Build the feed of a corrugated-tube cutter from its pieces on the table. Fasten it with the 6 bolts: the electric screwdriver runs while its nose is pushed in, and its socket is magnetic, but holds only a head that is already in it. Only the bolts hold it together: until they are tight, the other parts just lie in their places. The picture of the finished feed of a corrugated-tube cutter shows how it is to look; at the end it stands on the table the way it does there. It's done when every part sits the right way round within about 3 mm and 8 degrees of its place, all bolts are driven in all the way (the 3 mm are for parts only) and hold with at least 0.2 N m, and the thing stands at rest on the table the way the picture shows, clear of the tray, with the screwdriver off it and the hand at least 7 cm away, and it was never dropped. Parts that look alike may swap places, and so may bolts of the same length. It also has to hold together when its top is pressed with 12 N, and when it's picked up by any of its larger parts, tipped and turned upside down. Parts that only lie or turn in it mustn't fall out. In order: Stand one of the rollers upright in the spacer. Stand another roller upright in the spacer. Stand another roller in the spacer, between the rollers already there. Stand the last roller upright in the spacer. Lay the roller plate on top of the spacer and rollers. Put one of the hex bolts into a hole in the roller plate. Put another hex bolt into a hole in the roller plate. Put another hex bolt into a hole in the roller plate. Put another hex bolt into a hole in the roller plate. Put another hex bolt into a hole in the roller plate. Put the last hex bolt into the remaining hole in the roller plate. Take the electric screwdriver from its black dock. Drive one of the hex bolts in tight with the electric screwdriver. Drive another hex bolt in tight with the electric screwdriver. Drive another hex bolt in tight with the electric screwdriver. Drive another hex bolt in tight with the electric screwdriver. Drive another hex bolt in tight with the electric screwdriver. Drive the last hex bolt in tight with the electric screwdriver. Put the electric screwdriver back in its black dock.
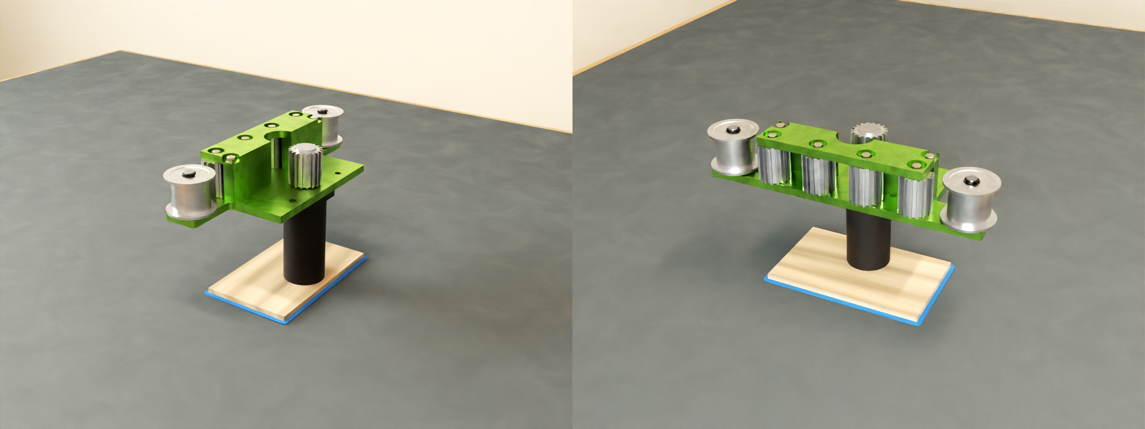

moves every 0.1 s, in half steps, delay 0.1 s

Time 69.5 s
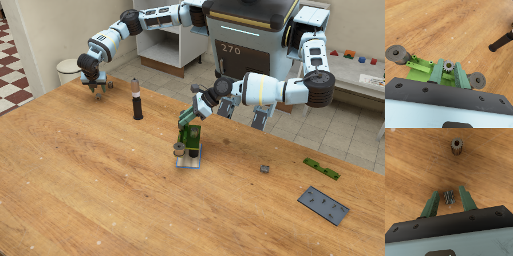C538 R387706588498590543600500504045e431630624 L493677488426567497496500600025e606628466

L502502501502502515500
L500502500501500510500
hold
L499500502
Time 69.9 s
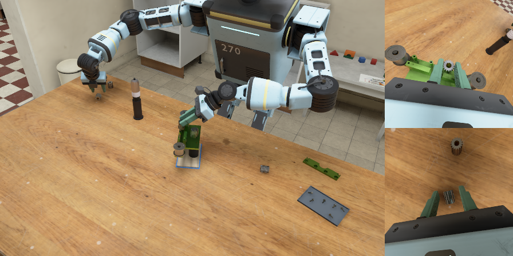C538 R387706588498590543600500504045e431630624 L493678488421562498496499600025e609632467

hold
Le517612530
L499502502
L503508499
L502508501
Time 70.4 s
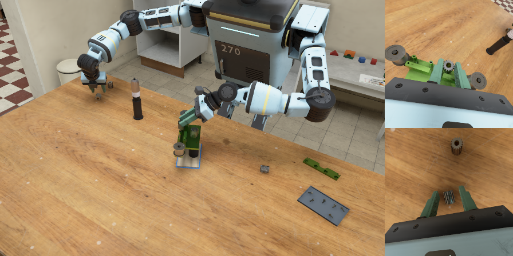C538 R387706588498590543600500504045e431630624 L493678488421562498497499600025e611646471

L502512501
L500514500
L502514501
L502512501
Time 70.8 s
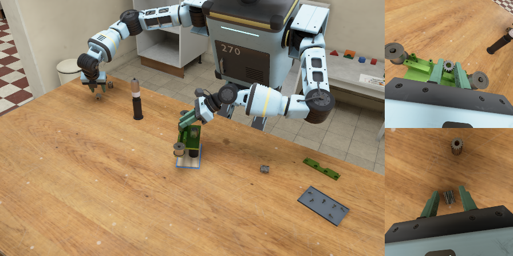C538 R387706588498590543600500504045e431630624 L493681488421562498497499600025e611647471

L502512501
L502510501500500500515
L502506501500500500505
hold
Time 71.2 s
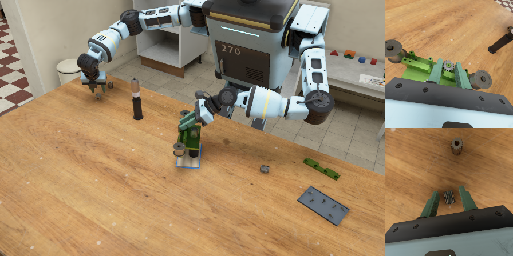C538 R387706588498590543600500504045e431630624 L493683488421561498497499600034e612649472

hold
hold
L501502498
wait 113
R500498500500500500503
R499496494503500499500
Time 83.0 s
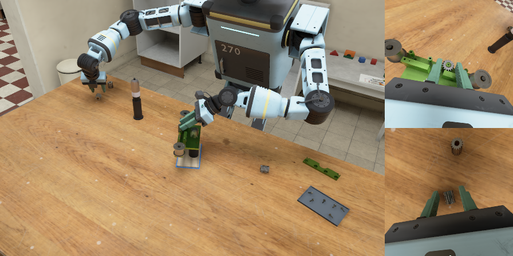C538 R387706588498590543600500504045e431630624 L493683488421561498497499600031e612649472

R499496487506500502495
R498502480509498501500
R498510477512498500495
R498518477514498500500
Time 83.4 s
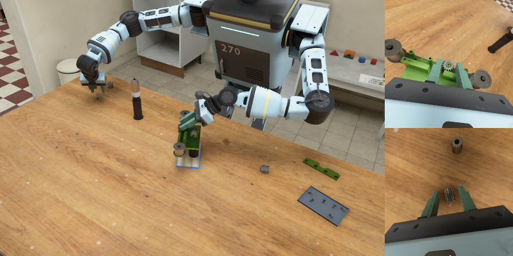C538 R387706586498588547600500505042e431632617 L493683488421561498496499600031e612649472

R498522477516498501500
R498524485513498501500
R498526492511498502500
R499522497
